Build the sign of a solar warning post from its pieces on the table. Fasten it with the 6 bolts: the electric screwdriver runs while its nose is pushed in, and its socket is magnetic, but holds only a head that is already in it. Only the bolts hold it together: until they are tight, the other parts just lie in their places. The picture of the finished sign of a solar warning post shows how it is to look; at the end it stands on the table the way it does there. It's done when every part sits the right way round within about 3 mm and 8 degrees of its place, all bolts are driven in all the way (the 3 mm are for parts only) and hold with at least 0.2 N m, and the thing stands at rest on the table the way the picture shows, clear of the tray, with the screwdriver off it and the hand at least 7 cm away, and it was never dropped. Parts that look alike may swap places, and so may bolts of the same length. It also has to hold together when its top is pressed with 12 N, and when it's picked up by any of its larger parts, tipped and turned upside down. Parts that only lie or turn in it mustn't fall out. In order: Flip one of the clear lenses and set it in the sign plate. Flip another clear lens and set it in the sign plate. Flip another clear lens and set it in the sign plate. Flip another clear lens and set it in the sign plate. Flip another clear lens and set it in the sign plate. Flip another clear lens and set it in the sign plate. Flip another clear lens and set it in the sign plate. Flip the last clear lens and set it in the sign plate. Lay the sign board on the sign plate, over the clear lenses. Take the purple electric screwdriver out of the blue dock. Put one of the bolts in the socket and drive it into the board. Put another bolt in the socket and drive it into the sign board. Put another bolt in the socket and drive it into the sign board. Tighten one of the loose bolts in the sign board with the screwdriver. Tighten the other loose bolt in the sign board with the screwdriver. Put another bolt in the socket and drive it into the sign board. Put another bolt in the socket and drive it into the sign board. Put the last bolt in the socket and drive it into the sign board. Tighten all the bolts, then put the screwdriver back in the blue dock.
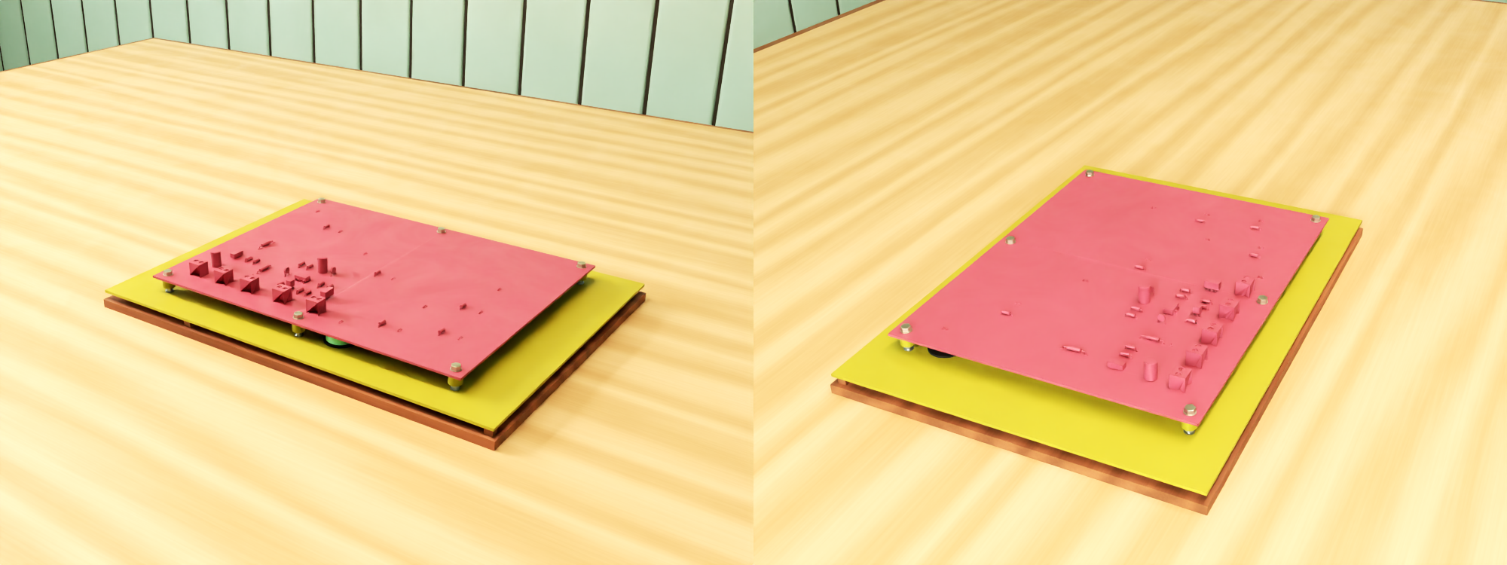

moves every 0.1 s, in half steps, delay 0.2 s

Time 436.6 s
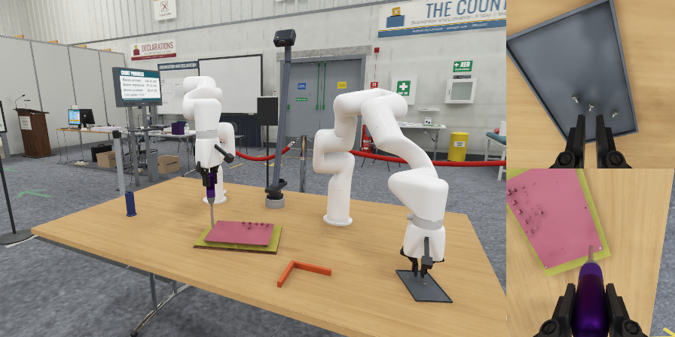C513 R466573522502600500448501414031e447500626 L624631457503599510408499539011e593508533

R593472547
R598484552
R598492552
R596500550
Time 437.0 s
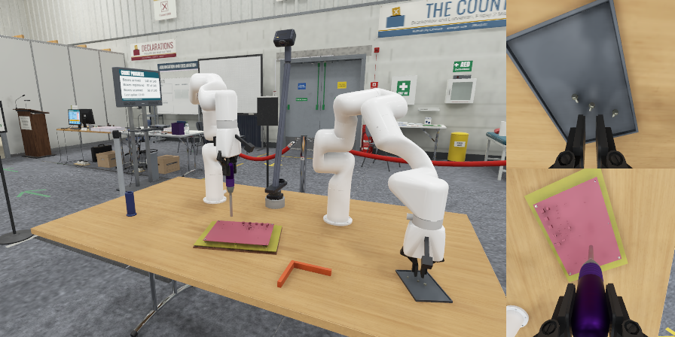C513 R483568531502600500448501414031e450498633 L624631457503599510408499539011e593508533

R598506548
R593518547
R591530547
R582542543
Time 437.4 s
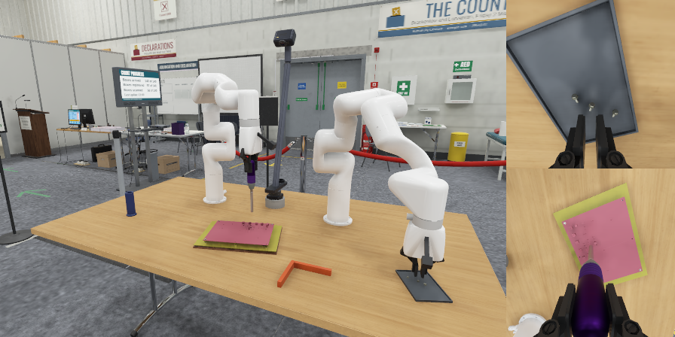C513 R502569541502600500448501414031e452498636 L624631457503599510408499539011e593508533

R571550534
R548548522
R531540513
R517528507
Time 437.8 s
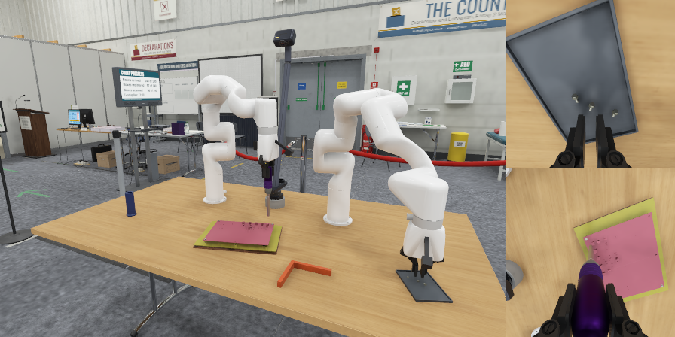C513 R517580548502600500448501414031e454498633 L624631457503599510408499539011e593508533

R507520503
R500510500
R498504500
hold
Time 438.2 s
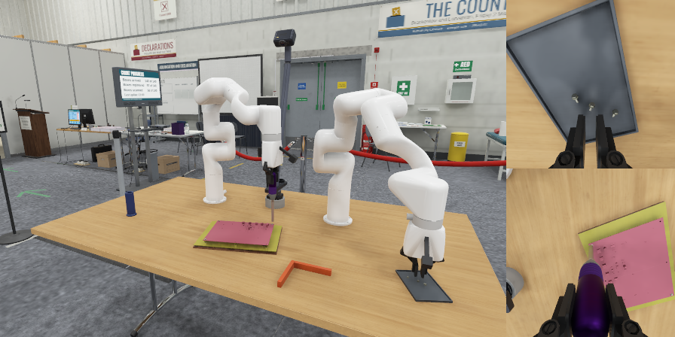C513 R519584549502600500449501414031e455499632 L624631457503599510408499539011e593508533

hold
hold
hold
hold
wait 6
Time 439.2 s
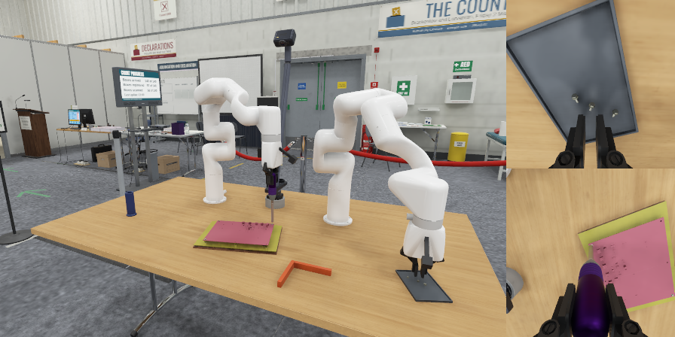C513 R519584549502600500448501414031e455499632 L624631457503599510408499539011e593508533

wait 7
R498500500
R498504498
R496508499
R498508498
hold
hold
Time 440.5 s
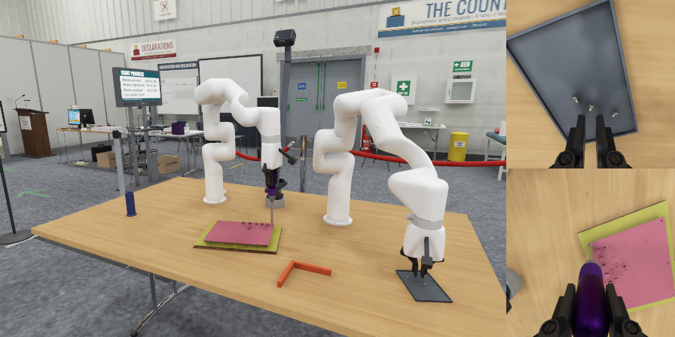C513 R518586549502600500448501414031e455499632 L624631457503599510408499539011e593508533

R500498500
R498500498
hold
R500500498
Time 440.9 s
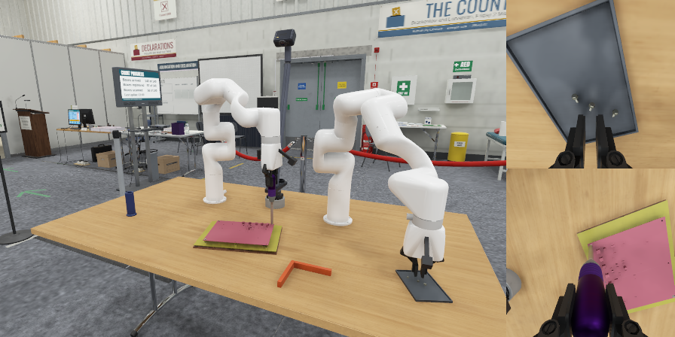C513 R518586549502600500449501414031e455499632 L624631457503599510408499539011e593508533

hold
R504500499
hold
R504500501
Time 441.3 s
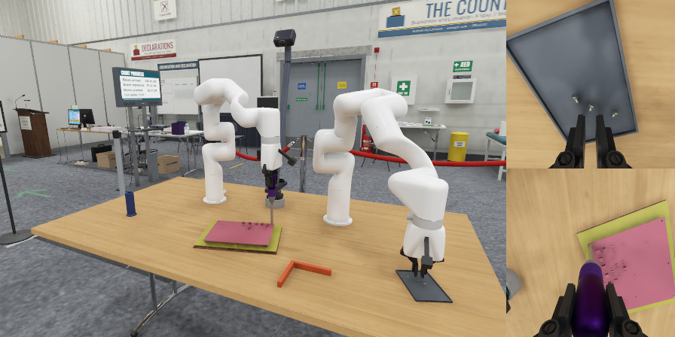C513 R518586548502600500448501414031e455499632 L624631457503599510408499539011e593508533

R501500504
hold
R499500504
hold
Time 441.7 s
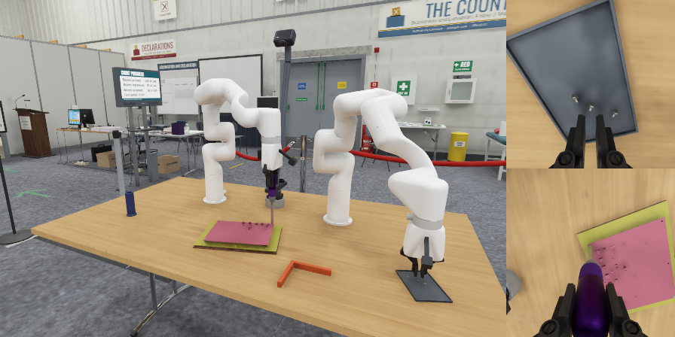C513 R519586549502600500448501414031e455499632 L624631457503599510408499539011e593508533

R496500503
R496500501
hold
R500500498502500502500
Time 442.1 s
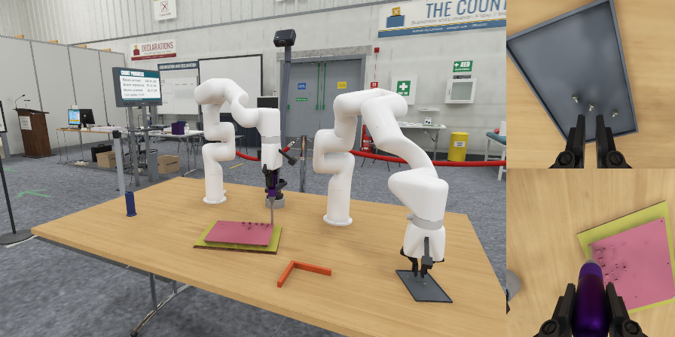C513 R518586549503600499449501414031e455499633 L624631457503599510408499539011e593508533

hold
hold
hold
hold
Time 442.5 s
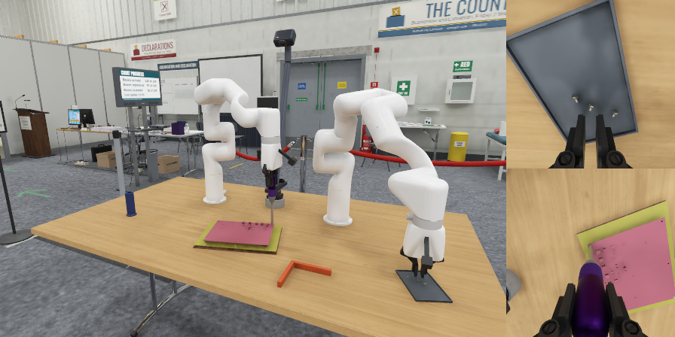C513 R518586549502600500449501414031e455499632 L624631457503599510408499539011e593508533

hold
hold
hold
hold
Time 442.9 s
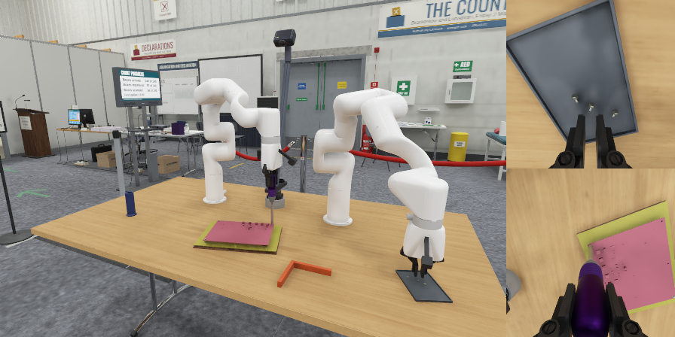C513 R518586549502600500449501414031e455499632 L624631457503599510408499539011e593508533

R500502500
R500506500
R500512500
R498514500
R498512502
R498510502
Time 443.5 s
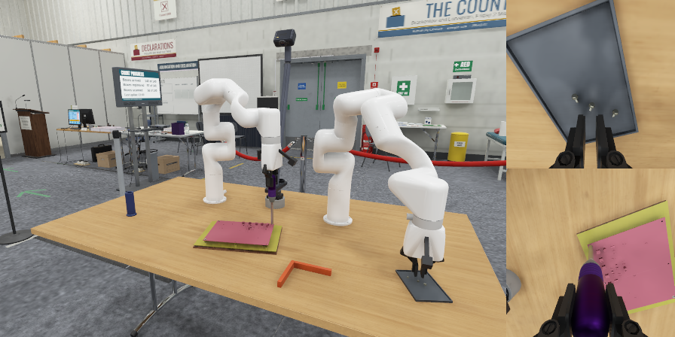C513 R518587548502600500449501414031e455499632 L624631457503599510408499539011e593508533

hold
hold
R498510500
hold
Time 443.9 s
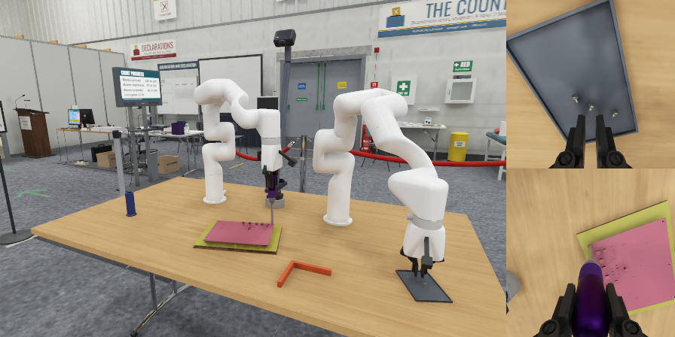C513 R518587549502600500449501414031e455499632 L624631457503599510408499539011e593508533

R498510502
R498510502
hold
hold
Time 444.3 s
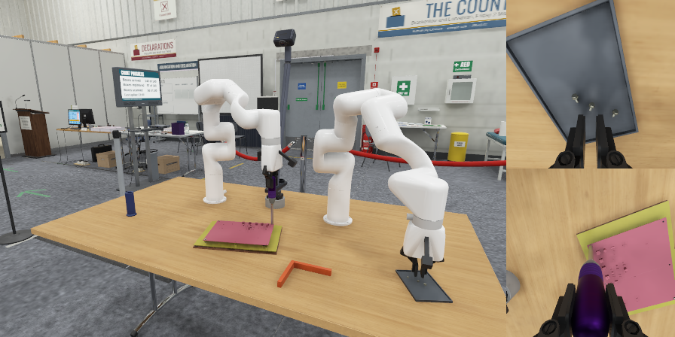C513 R518587549502600500449501414031e455499631 L624631457503599510408499539011e593508533

hold
hold
hold
hold
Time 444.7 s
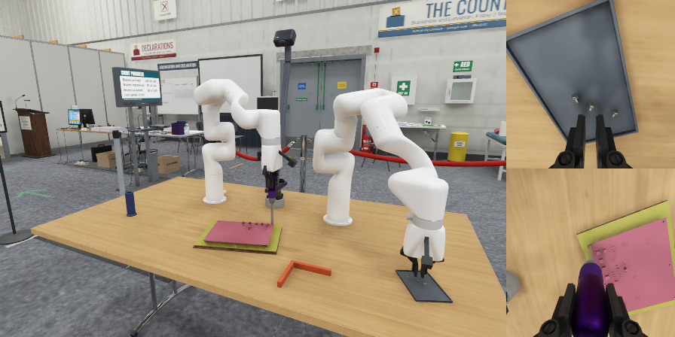C513 R518587549502600500449501414031e455499631 L624631457503599510408499539011e593508533

hold
hold
hold
hold
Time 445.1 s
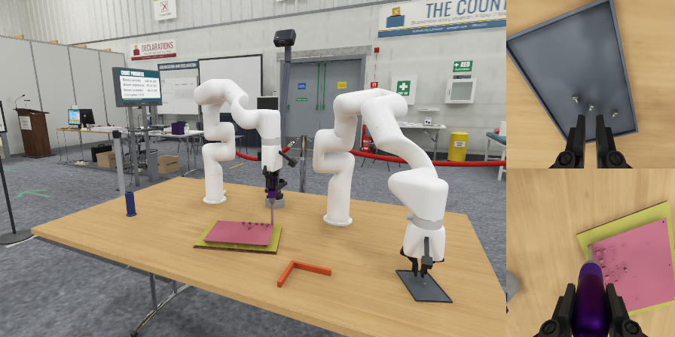C513 R518587549502600500449501414031e455499631 L624631457503599510408499539011e593508533

hold
hold
hold
hold
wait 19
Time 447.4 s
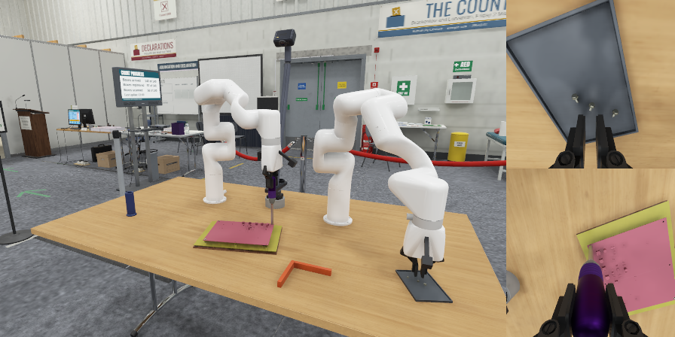C513 R518587549502600500449501414031e455499631 L624631457503599510408499539011e593508533

hold
hold
hold
hold
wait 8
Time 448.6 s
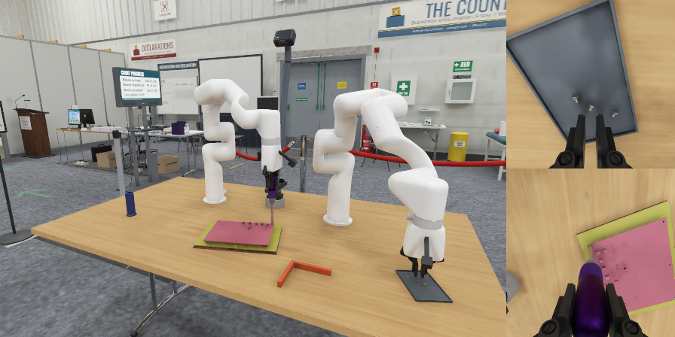C513 R518587549502600500449501414031e455499631 L624631457503599510408499539011e593508533

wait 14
L498502498
L497504496500502500500
L495506493500504500500
L495506493500506500500
L497506496
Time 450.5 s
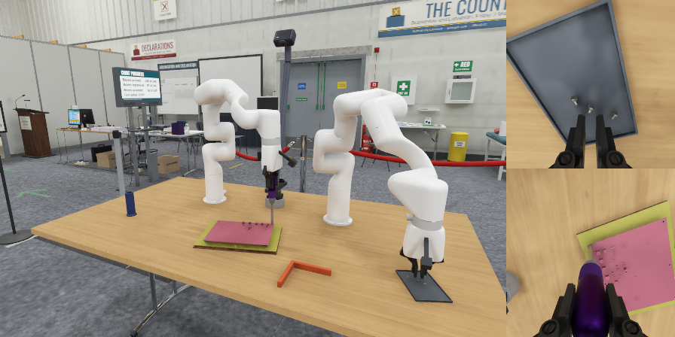C513 R518587549502600500449501414031e455499631 L623631456503599510408499540011e593509532

L503508504
L505508505
L503508506
L502504502
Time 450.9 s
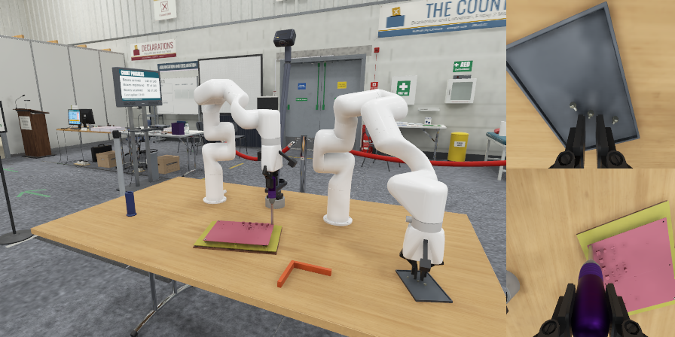C513 R518587549502600500449501414031e455499631 L624633457504599510409499542011e593509531

L503502504
L503502504
L503502504
L502504502
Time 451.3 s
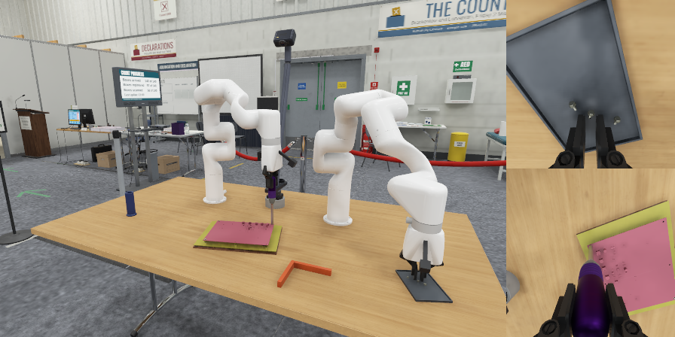C513 R518587549502600500449501414031e455499631 L624633457504599510409499542011e593509531

L503504504
L501504504
L501504504
L501506504
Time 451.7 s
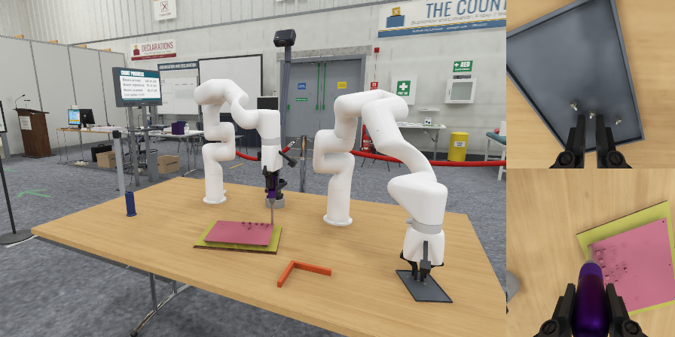C513 R518587549502600500449501414031e455499631 L624634457504600509409499542011e593509531

R500498500500500500500 L500500500
hold
hold
hold
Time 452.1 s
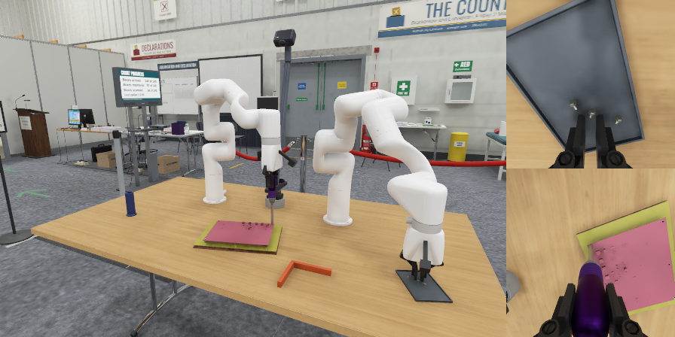C513 R518587549502600500449501414031e455499631 L624634458504599509409499542011e593509531

hold
hold
hold
hold
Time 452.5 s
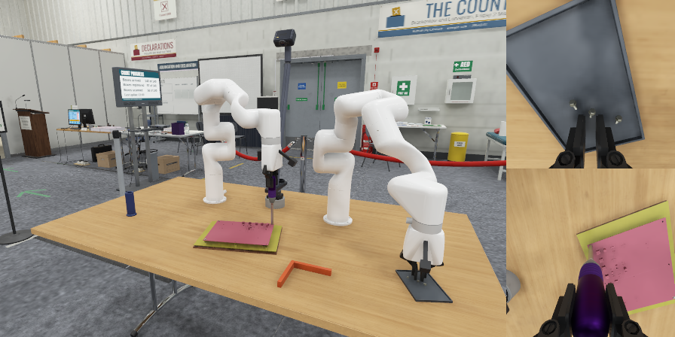C513 R518587548502600500449501414031e455499631 L624634458504599509409499542011e593509531

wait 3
R500500500 L498502498
R500494500 L497504496500500500489
R500486500
R500476500
R500468500 L496504501
R500470500
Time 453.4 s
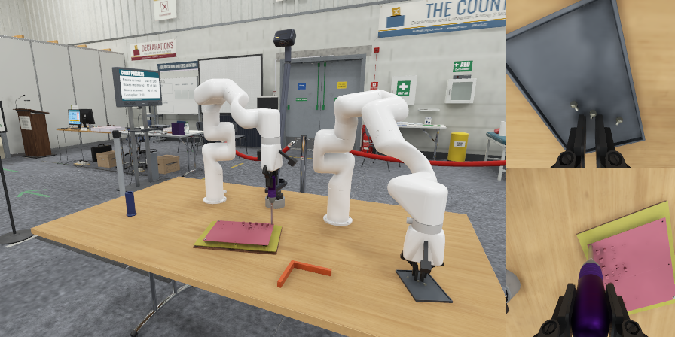C513 R518586549502600500449501414031e455499632 L624634457504600509409500542003e593510531

R500474498
R502476498
R500486500
hold
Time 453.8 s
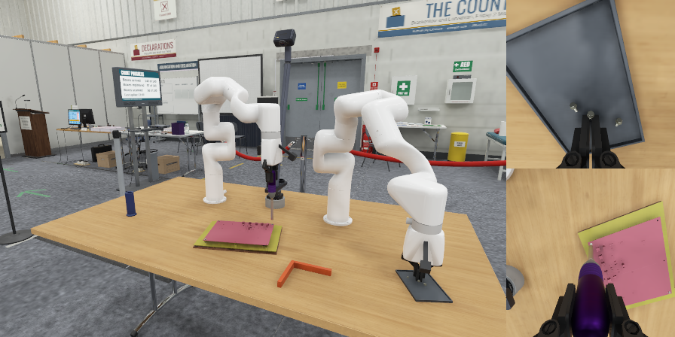C513 R518580549502600500449501414031e455498633 L624634457504600509409500542002e593510531

hold
hold
hold
hold
hold
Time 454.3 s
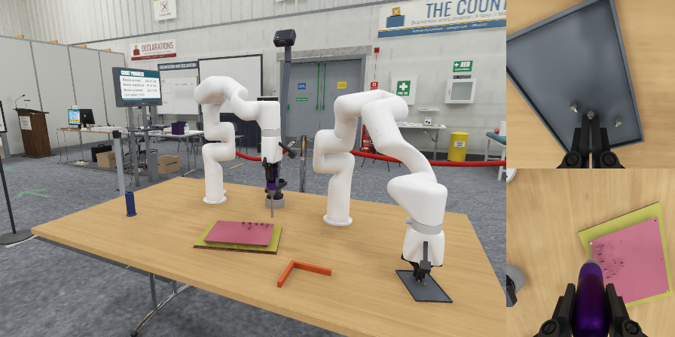C513 R518579549502600500449501414031e455498634 L624634457504600509409500542002e593510531

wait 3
R498496498 L498502500
R491492495 L498496500
R480484489 L496488503
R466474481 L491476506500504502500
R453464474 L480466512503508506500
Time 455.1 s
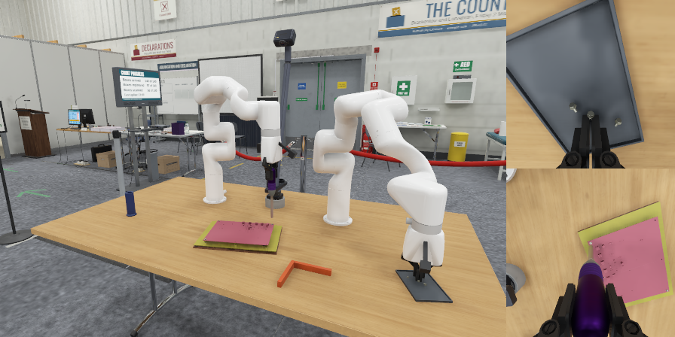C513 R517578548502600500449501414031e454498634 L624634457504599510409499542002e593509531

R441456466 L463460521506514511500
R432454461 L446458530507520517500
R424452458 L431456536506526523500
R422454459 L420458542507530527500
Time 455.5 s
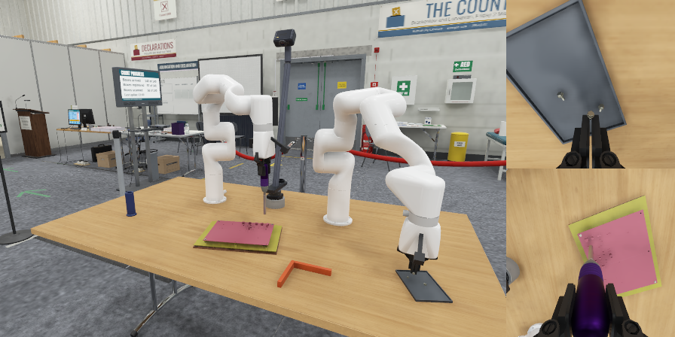C513 R507571542502600500449501414031e453498635 L618627460499599512413494548002e594505538

R428462460 L413460548507532529500
R442476468 L411464550507532531500
R455484477 L408468553505532532500
R467488483 L406476553504532534500
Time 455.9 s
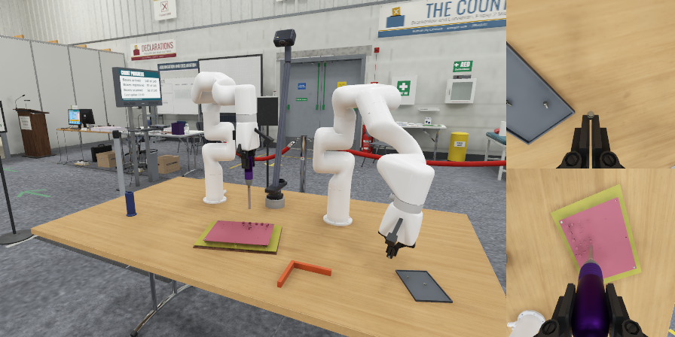C513 R491563533502600500449501414031e451498633 L599617470482597518430475567002e594501548

R483496493 L404484553502532534500
R493502497 L404494553502532534500
R498502498 L400498556500530535500
L402498556496528535500
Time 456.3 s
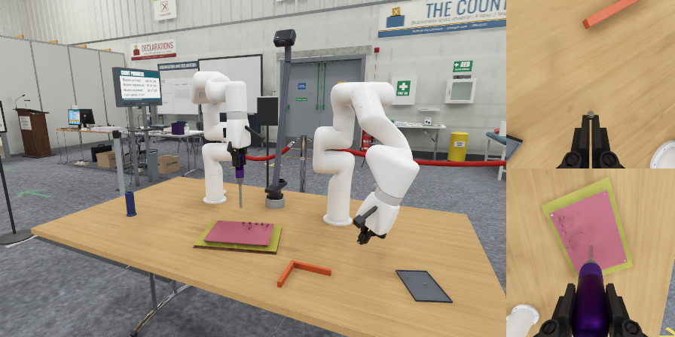C513 R486561531502600500449501414031e451498633 L580614481465590525455460580002e594499554

L402498556494528536500
L404500553494528536500
L403500551492528536500
L404500555492526538500
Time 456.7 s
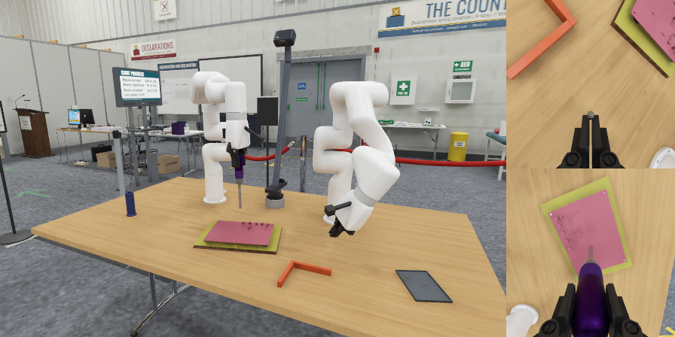C513 R486562531502600500449501414031e451498633 L563613491452583530478456587002e593498558

L408496553490524538500
L410496552488522539500
L406498555486522539500
L406504553486520539500
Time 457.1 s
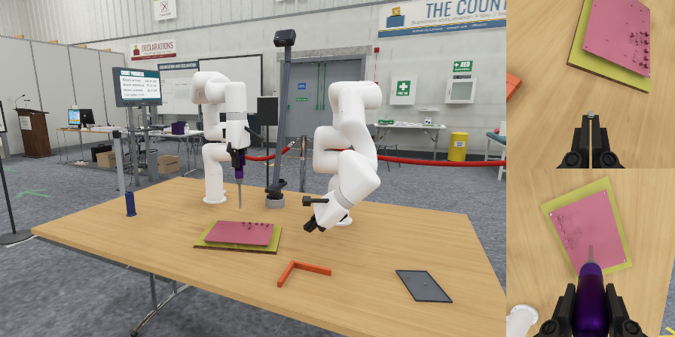C513 R486562531502600500449501414031e451498633 L543613501438570536506459591002e591498559

L404510553486518539500
L402514554484516539500
L406516553482514538500
L407518551484514535500
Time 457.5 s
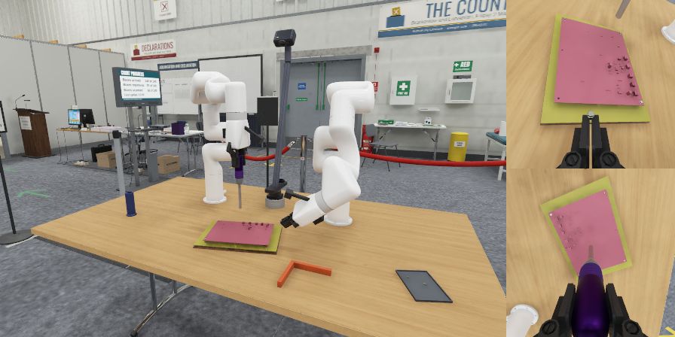C513 R486562531502600500449501414031e451498633 L523614512427556539529474592002e587499555

L411518550485512533500
L416512545487508529500
L424508542489504520500
L435506534494502513500
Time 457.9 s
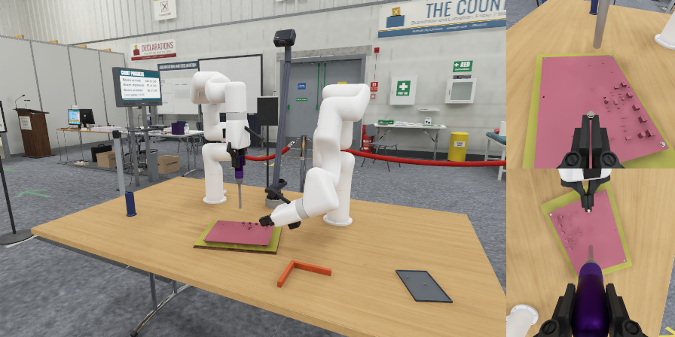C513 R486562531502600500449501414031e451498633 L503617524418540541543494590002e581502548

L448504527497502507500
L462502517
L471498511
L483498507
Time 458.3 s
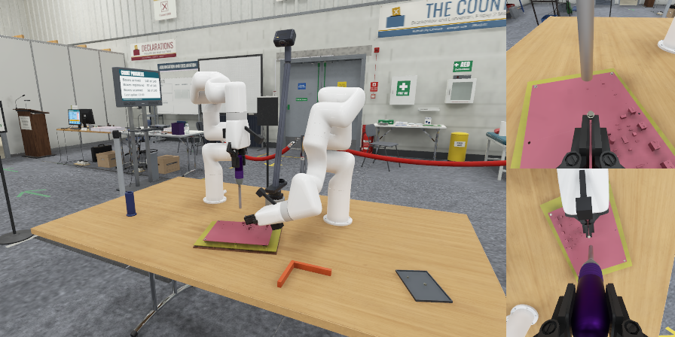C513 R486562531502600500449501414031e451498633 L492618529417536542545500590002e577504546

hold
hold
hold
hold
